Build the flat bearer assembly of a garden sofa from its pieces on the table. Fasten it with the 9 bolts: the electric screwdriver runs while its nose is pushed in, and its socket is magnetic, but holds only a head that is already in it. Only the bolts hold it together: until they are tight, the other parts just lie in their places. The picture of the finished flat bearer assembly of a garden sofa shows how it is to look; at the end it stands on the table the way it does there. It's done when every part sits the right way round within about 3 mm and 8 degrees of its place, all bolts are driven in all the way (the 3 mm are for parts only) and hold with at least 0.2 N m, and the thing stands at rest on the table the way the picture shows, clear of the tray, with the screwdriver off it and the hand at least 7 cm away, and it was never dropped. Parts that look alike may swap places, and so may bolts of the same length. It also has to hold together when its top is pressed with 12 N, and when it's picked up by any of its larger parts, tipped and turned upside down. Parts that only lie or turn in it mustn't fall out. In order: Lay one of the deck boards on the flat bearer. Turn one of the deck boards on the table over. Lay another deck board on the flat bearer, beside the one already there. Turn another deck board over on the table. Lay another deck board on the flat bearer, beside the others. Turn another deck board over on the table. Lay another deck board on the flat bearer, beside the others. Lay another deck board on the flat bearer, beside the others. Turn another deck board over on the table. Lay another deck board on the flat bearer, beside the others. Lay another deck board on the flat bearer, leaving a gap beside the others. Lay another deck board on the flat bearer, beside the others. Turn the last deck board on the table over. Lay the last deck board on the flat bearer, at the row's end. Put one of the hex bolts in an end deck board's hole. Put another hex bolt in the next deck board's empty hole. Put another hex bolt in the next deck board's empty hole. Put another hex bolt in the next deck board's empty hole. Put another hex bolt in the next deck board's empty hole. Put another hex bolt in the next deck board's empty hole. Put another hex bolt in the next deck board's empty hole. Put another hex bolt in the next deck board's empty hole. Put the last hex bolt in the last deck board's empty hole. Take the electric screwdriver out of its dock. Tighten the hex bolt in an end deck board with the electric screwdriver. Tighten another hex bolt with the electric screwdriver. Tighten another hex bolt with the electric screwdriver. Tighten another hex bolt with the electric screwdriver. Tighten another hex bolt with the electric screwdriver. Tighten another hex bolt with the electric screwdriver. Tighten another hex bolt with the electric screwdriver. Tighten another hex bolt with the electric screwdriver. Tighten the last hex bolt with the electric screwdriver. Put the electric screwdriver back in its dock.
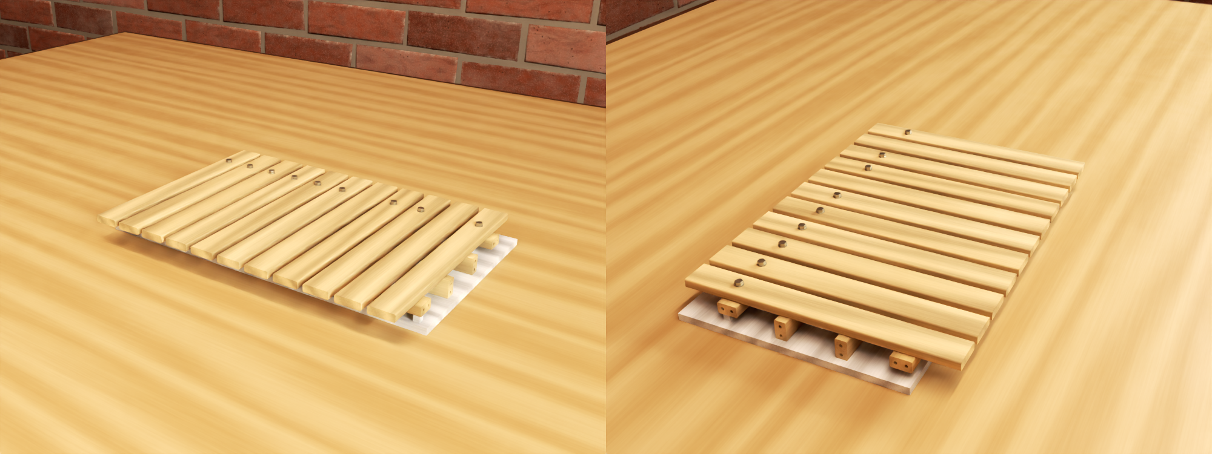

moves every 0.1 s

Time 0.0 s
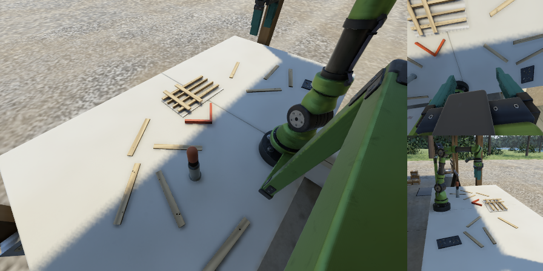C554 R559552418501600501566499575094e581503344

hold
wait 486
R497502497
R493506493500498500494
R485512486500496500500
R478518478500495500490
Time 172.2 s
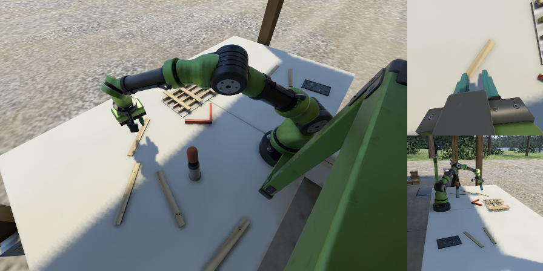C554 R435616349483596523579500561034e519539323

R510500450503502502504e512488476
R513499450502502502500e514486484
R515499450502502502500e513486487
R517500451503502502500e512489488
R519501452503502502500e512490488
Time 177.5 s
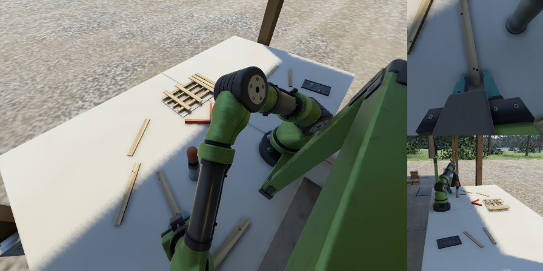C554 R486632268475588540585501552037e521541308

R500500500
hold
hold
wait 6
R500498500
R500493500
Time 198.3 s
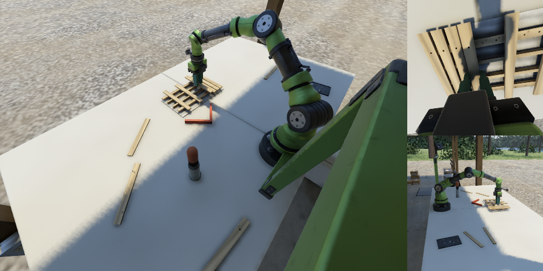C554 R496624438501600501431501428022e557543394

R500502499
R501504499
R501505500
R500505500
hold
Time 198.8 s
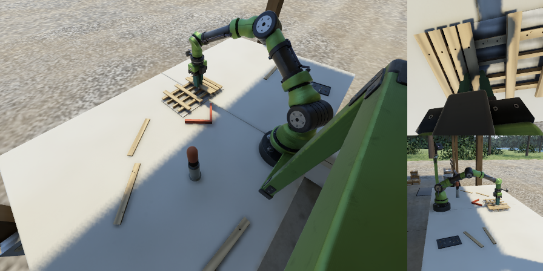C554 R497626438501600501431501428022e556543394

R500501499
hold
R500500500
hold
hold
hold
R500500500500500500514
R500500500500500500507
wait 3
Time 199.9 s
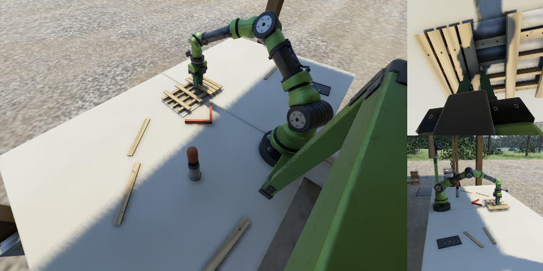C554 R497626438501600501431501428030e556543394

hold
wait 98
R500499500
R501496500
R505491502500498500500e507497501
R514487505500495500500
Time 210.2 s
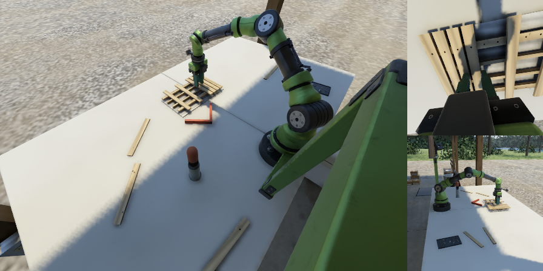C554 R498624438501600501432501426029e558542394

R524486508500491500504
R533488511499486500500
R539490514499483500500
R543492515500482500500
R544494515500482500500e531492501
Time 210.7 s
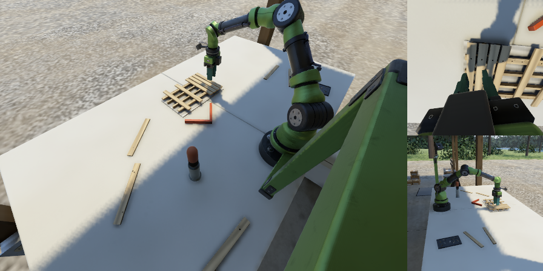C554 R518618445500600501456501410033e570536395

R545496515500482500500
R545498515500482499500
R545499515500482499500
R546500515500482500500
R546499515500482500500e521496497
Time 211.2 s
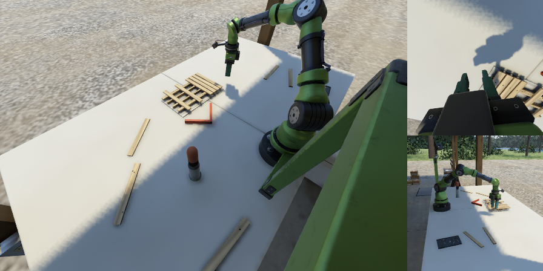C554 R542617453500600501487501401033e585534395

R546498515500482500504e512494495
R545497515500481500500e506493495
R545497516500481500500e504496496
R543499516500482500500e503499499
R543501516500482499500e502502501
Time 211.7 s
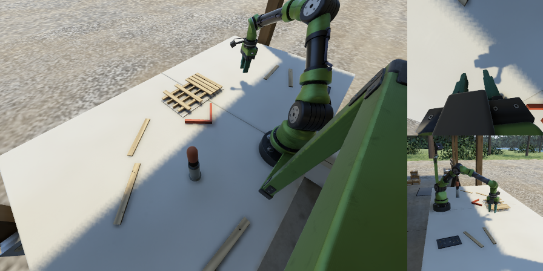C554 R566616461500600501521500402037e590531392

R543501516500481499500e502504503
R544501516500481500500e503507505
R544501516500482500500e503509507
R543502516500482500500e503512508
R543502516500481500500e503515510
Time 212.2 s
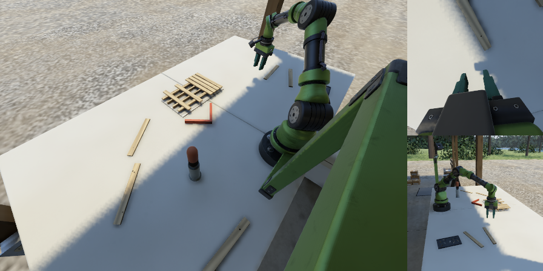C554 R587617469501600500549500413037e592535395

R545503515500481500500e505518511
R545504515500482499500e506521512
R542505514500483499504e507525513
R535508512500485500500e507526512
R527510510501488500500
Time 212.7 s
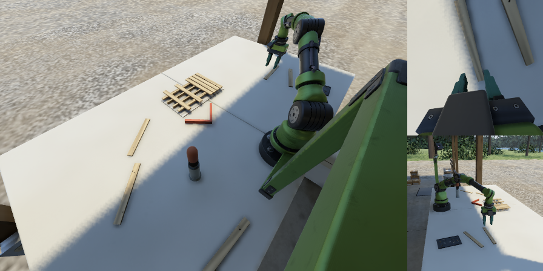C554 R611620477501600500575499434041e595548402

R516509506501493500500e503516506
R508507502500497500497
hold
hold
hold
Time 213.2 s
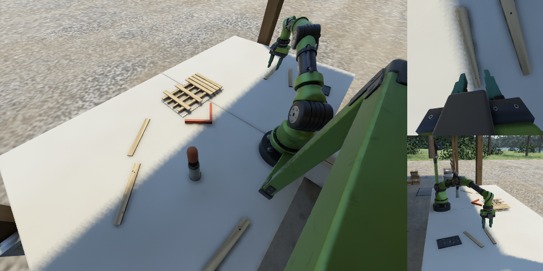C554 R614622478501600500578499438038e596552404

hold
hold
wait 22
R500502501500500500503
R501506501
R501512501500500500497
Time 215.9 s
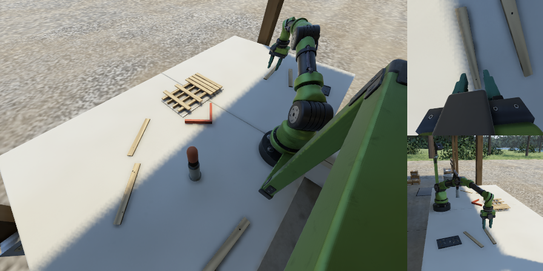C554 R614624478501600500578499438038e596553404

R500517502
R499519502500500500495
R500517502
R500513502
R500509501
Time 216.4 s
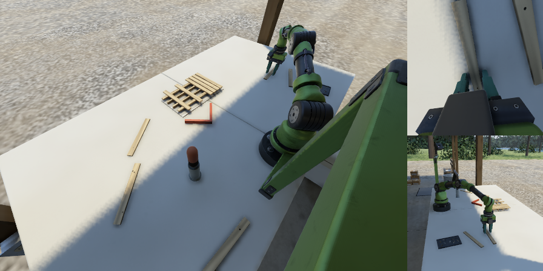C554 R614632479501600500578499438034e596558406

hold
R500502500
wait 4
R500500500500500500479
hold
hold
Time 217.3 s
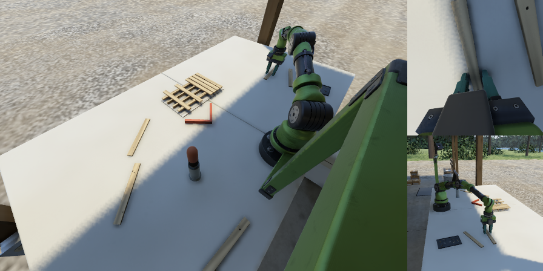C554 R614633479501600500578499438034e597559406

hold
hold
hold
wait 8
R499497499
R499493499
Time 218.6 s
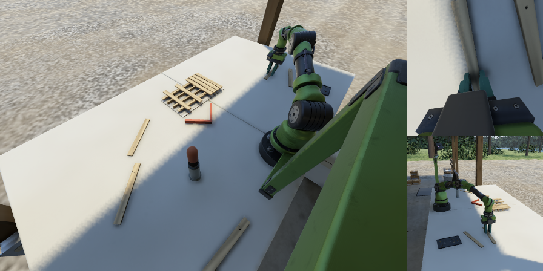C554 R614633479501600500578499438022e596558406

R494486497500498500500
R488480493500495500500
R477479488500491500500
R467481484500488500500
R459485481500486500500
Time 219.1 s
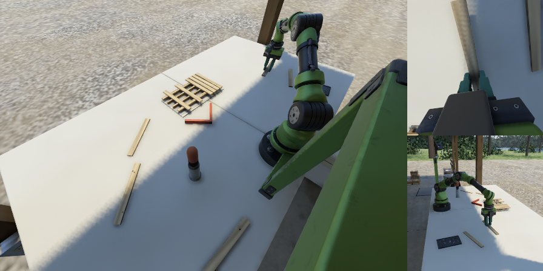C554 R603623473501600501587500450022e591545401

R457488478499484500500
R455490478499483500500
R454491479500483500500
R453493480500483500500
R452494480499483500500
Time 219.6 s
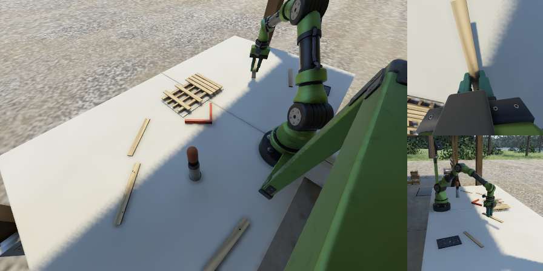C554 R578618462501600501598499480022e581530392

R452495480499483500500
R453496480500483500500
R454496480500483500500
R454497480500483500500
R454498480500483500500
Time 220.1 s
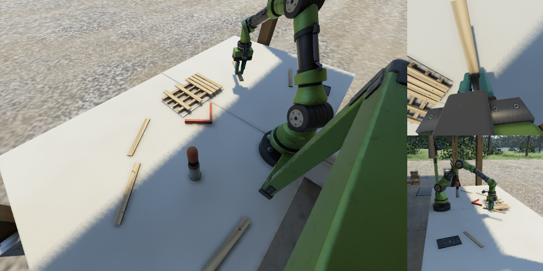C554 R553616451501600501599499512022e572524385

R453498479500483500500
R452498478499483500500
R451499478499483500500
R451500478500483501500
R451501479500483501500
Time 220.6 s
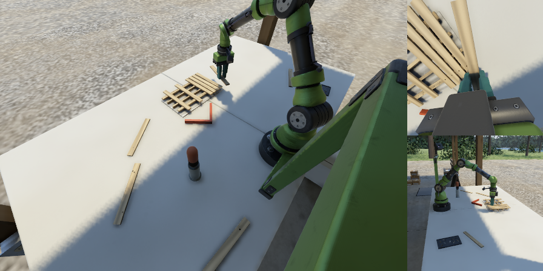C554 R529616441501600501592499539022e563523380

R452502481500483500500
R452504481500483500500
R454507481500483500500
R456508481500484501500
R464511484500487501500
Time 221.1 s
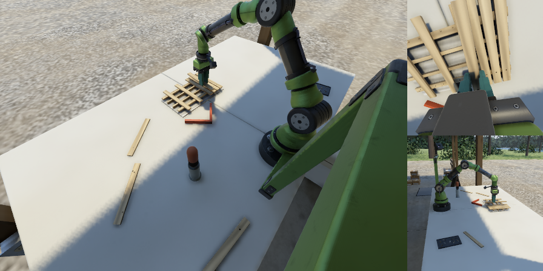C554 R502619429500600501574500568022e552527379

R475513489500491500500
R486512494500495500500e494508504
R495509498
R500505500
hold
